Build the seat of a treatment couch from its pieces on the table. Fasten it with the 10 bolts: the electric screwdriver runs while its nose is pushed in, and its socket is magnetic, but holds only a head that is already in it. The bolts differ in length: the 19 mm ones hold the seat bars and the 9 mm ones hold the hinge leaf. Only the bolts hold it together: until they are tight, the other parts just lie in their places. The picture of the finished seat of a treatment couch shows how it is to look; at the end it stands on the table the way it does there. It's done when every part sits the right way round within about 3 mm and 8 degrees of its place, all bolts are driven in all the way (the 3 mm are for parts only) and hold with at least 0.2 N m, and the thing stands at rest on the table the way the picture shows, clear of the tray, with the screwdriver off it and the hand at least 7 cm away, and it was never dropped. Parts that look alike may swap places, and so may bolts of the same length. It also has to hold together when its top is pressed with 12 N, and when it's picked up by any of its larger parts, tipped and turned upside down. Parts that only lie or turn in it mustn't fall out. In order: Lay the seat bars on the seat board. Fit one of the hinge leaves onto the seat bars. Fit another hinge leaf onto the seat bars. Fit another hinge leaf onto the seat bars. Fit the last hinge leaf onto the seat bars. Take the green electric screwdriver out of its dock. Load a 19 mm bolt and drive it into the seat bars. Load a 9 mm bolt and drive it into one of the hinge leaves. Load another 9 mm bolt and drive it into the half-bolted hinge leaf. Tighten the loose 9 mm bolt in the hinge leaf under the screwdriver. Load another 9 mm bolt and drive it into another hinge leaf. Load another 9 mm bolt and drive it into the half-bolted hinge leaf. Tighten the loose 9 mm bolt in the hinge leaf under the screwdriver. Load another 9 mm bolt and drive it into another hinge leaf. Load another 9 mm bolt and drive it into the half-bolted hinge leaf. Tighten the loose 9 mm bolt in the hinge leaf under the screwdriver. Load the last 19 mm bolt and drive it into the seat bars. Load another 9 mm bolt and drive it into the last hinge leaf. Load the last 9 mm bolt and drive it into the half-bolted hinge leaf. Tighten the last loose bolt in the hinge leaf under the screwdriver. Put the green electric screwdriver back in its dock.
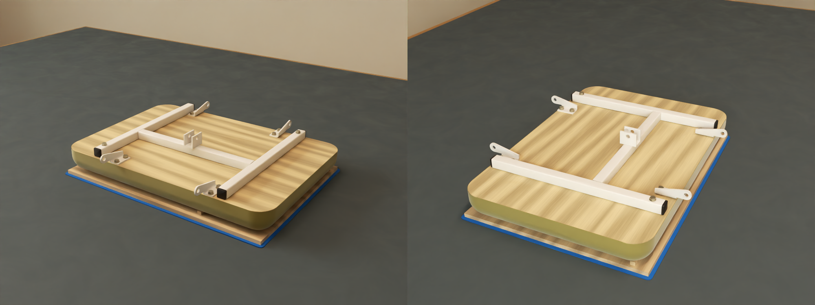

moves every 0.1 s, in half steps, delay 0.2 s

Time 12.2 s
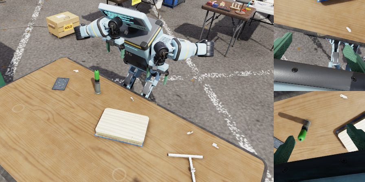C541 R477687558500600500582500443110e416667591 L544699509501600500418500557110e617653534

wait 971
R500502500 L500502500
Le501492498
R500502500 L500502500e501484498
Re494488504 Le503476499
Re493488506 Le502474496
Re495482506 Le502472496
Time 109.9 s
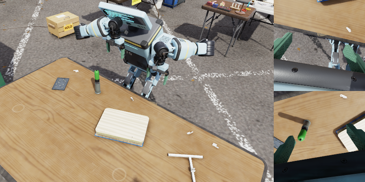C541 R477687558500600500582500443110e416665591 L544699509501600500418500557110e617650534

Re495482506 Le501470498
Re495484506 Le501470498
R500500500e497484507 L500500500e500472500
R500498500 L500498500
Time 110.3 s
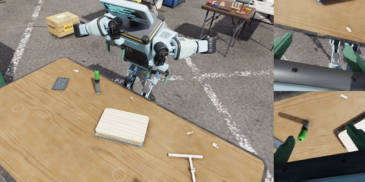C541 R477688558500600500582500443110e415662592 L544699509501600500418500557110e617645534

Re498490504 Le500486500
R500498500
hold
hold
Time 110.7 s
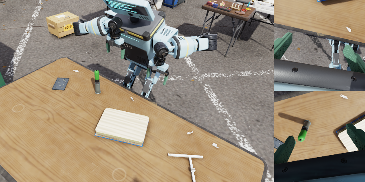C541 R477687558500600501582500443110e414660593 L544699509501600500418500557110e617640534

hold
hold
hold
hold
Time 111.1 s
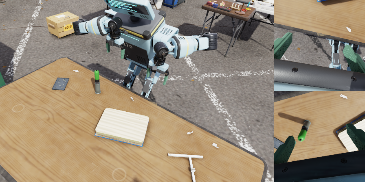C541 R477687558500600500582500443110e414659594 L544699509501600500418500557110e617640534

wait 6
L503500499
L505498498500498500500
L511498496499496502500e510504507
L513498495499496502500
L515500496501496503500e514508508
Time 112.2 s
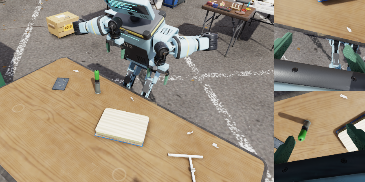C541 R477687558500600500582500443110e414659594 L546698509500600500417500556110e619640534

L515500496501494503500
L518500495501494503500e517512512
L520500496501494503500
L520500496500492504500e518516513
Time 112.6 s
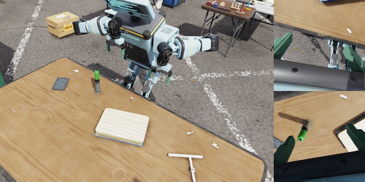C541 R477687558500600500582500443110e414659594 L549698508498600500415498553110e621642536

L520502496500492504500
L520504496502494505500e519522511
L519506497504494506500
L518506499504494506500e517526510
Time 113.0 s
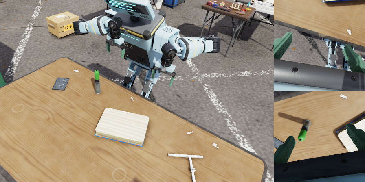C541 R477687558500600500582500443110e414659594 L553699507494600501412494548110e627648539

L514510498504494506500
L512510499504496506500
L506512501504498506500e512534503
L504512502504498506500e509536500
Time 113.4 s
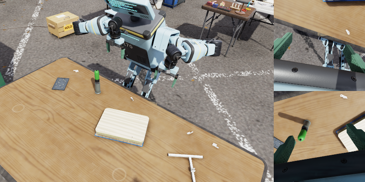C541 R477687558500600500582500443110e414659594 L556701506489599504411489544110e630653540

L499512502506500507500e506538496
L495512502506502507500e501538492
L489514504504504506500e499540488
L485512504504506506500
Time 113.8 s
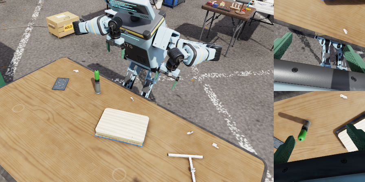C541 R477687558500600500582500443110e414659594 L557704507483598508412482543110e632663540

L480512504505506504500e490534483
L479512504505508504500
L474506504503510503500
L472502503501510503500e480524476
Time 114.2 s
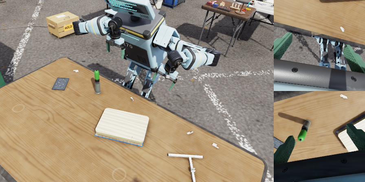C541 R477688558500600501582500443110e414660594 L553706508480597512415477547110e630670536

L472504505499512502500e478514475
L471502502500512500500e476510474
L470502504499512497500e473510473
Re502504496 L472494503496512498500
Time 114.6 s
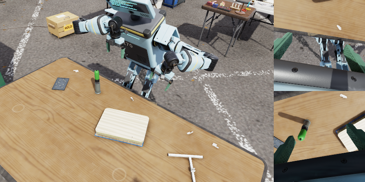C541 R477688558500600500582500443110e414659594 L546707508480597514420475554110e625675531

L474496504497514497500e474498475
Re501506498 L475494502498514495500
L474486499493512497500e477476479
L477498503494512493500
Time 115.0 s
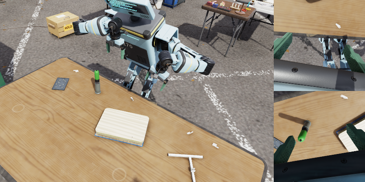C541 R477686557500600500582500443110e414658594 L540705509484598513425479563110e619675525

L480482500492512494500e476476480
L482486501494510495500
L485490500494508493500e480480487
L487490499493508492500
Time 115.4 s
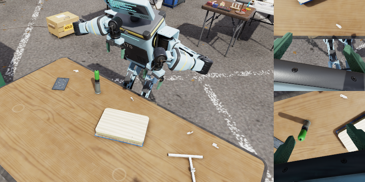C541 R477687558500600500582500443110e414660593 L536704509489599510429485569110e615673521

L490490498493506492500e483478490
L492492499494506493500
L493488497494506495500e487480494
Re499504497 L495492498494504495500
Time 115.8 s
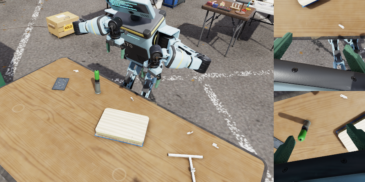C541 R477687557500600500582500443110e414659594 L534701508495600505433493574110e609668518

L496492498495504496500e491482496
Re500508496 L498496499498504495500
L497486497495502498500e496476500
Re499508497
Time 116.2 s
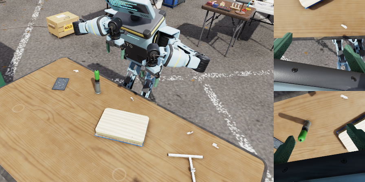C541 R477686557500600500582500443110e414658594 L532699508499600501435498576110e607665517

L498492499e501484503
Re500512496
Le501488503
Re501512498
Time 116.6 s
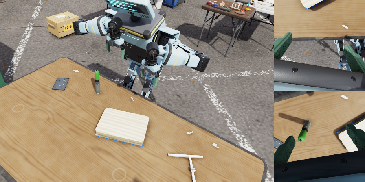C541 R477687558500600500582500443110e414659594 L532698508500600500435500576110e606665517

hold
hold
hold
hold
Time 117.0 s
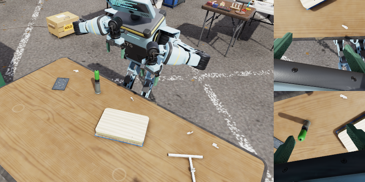C541 R477687558500600500582500443110e414659594 L533699508500600501435500576110e607663517

L500500500
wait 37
R500498500 L502502496500496500500
R501492503e498484504 L506510487500488500500
R496486505e493472510 L513520475500474500469
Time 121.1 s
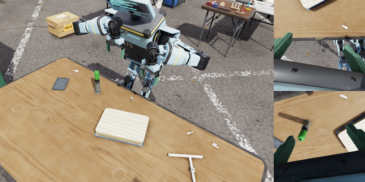C541 R477687558500600500582500443110e414659594 L533699508500600501435500576110e607663517

R483482510500498500500e484466521 L525532459500458500500e517510510
R468484517500496500500e470462537 L533542445500442500460
R450496528500496500500e455462552 L538556434500430500460e524514515
R433516538501494498500e439470569 L543568429501424498461
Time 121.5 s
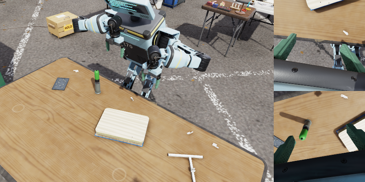C541 R474684559500600500583500444110e411652599 L537704501500600501418500558081e611664519

R419530545501492498500e431488581 L547568429501420498500
R413524549500492500500 L543552427497420501500
R410536554502492501500 L546560431498422499500
R411532552499492502500 L545556428498422499500e500504500
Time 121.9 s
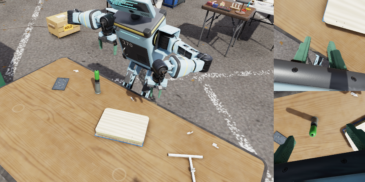C541 R459688568501600500585500448110e396650615 L546718485500600501400500502034e614670521

R409536551500492500500 L545562428500422500500
R409534551502492501500 L546560426500422500500
R410534554502492501500 L545562428500422500500
R408532553500492500500 L542558427498422499500
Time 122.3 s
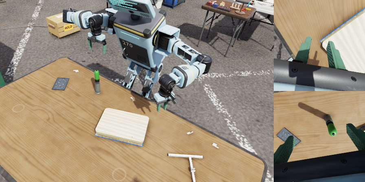C541 R441694578501600500588499453110e386656630 L555729472500600501412501452034e614671521

R408534553500492500500e479528605 L537556427498422499500
R408534553502490501500 L535554430498426499500e460514478
R410530550502492501500 L534550439498434499500
R416528546499492502500 L529538449498446499500
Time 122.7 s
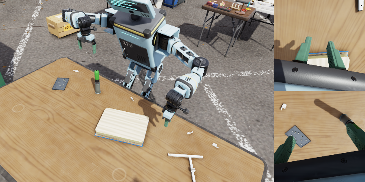C541 R418703591501600500591499459110e379665658 L566744454500600502462501408034e606677516

R426530544500492500500 L519532467500464500500
R441520533 L509514480499482502500
R460514521501498503500 L504508491498494499500
R477508512501498503500
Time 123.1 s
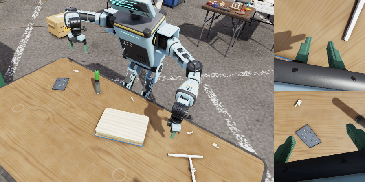C541 R401709601501600500594499465110e380669675 L571751444500600501497501400034e599679513

L498500499500500500500
hold
R500500500
hold
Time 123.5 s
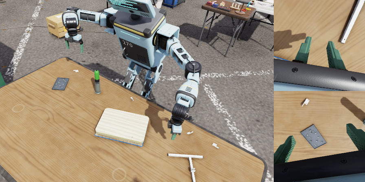C541 R397711603500600500594500466110e380669677 L572752443500600501498501400034e599679513

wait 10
B502503500
B504509500
B507515500
B510521500
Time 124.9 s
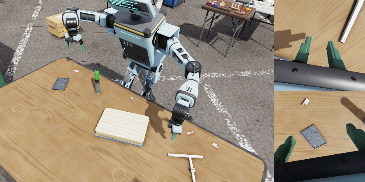C541 R397711602500600500594500466110e381669675 L572751442500600501498501400034e600679512

B512525500
B513529501
B515532501
B516533500
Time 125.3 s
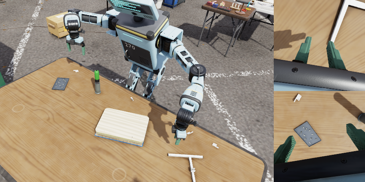C541 R403711591500600500594500466110e387669665 L578751432500600501498501400034e606679502

B516534500
B516535501
B516534501
B515532500
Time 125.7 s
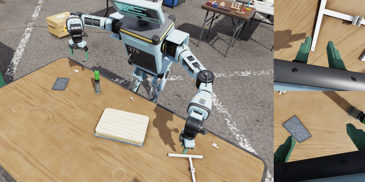C541 R412711576500600500594500466110e395669650 L587751417500600501498501400034e614679487

B514529500
L499500502 B512525500
B510521500
B507516500
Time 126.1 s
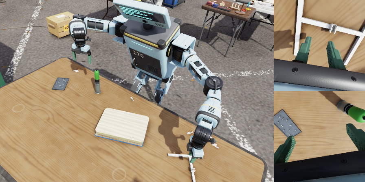C541 R418711565500600501594500466110e401669640 L594752406500600501498501400034e620679477

B504510500
hold
hold
hold
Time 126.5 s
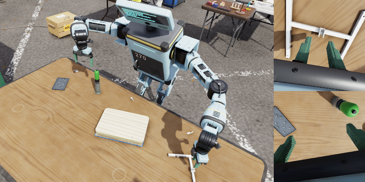C541 R422710559500600501594500466110e405669633 L598752400500600501498501400034e624680470

hold
hold
hold
hold
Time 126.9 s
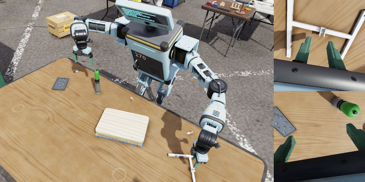C541 R422711559500600500594500466110e405669633 L597752401500600501498501400034e624680470

hold
hold
hold
hold
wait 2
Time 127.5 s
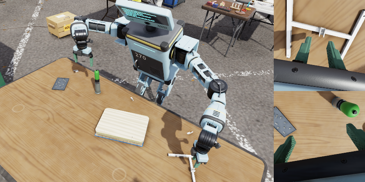C541 R422711559500600500594500466110e405669633 L597752401500600501498501400034e624680470

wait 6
L500502500
L500506500
L500514500
L500520500
L500524500
L501522498
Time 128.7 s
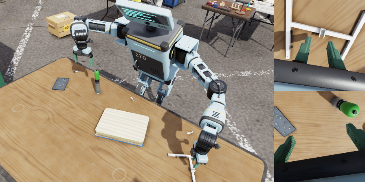C541 R422711559500600500594500466110e405669633 L597754401500600501498501400034e624681470

L501516498
L500508500
hold
hold
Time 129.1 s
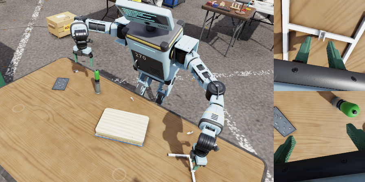C541 R422711559500600500594500466110e405669633 L597758400500600501498501400034e622682470

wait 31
L501506498
L500514496
L501526494500502500500
L500536491
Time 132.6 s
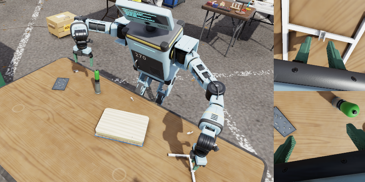C541 R422711559500600500594500466110e405669633 L597759400500600501499501400034e622683470

L501536494
L499528497
L503518499
L501510498
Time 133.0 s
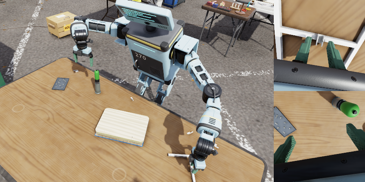C541 R422711559500600500594500466110e405669633 L597766399500600501498501400034e617687469

L501506498
hold
hold
L502500501500500500466
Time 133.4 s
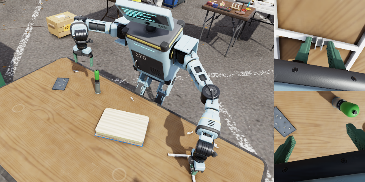C541 R422711559500600500594500466110e405669633 L598768399500600501498501400034e616688469

hold
L500500500
hold
hold
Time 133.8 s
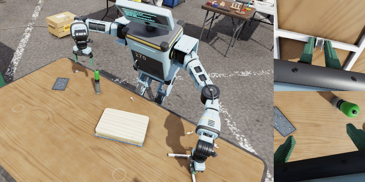C541 R422711559500600500594500466110e405669633 L598768399500600501498501400014e616688469

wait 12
L500494500
L500488500
L498476499
L498464499500502500500
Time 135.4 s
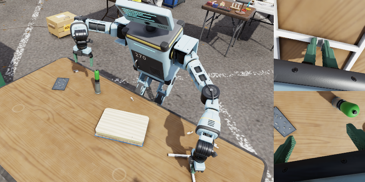C541 R422711559500600500594500466110e405669633 L598768399500600501498501400014e617688469

L491452505500504500500
L481444513500508500500
L466438522500514500500e526464505
L455434528500522500500
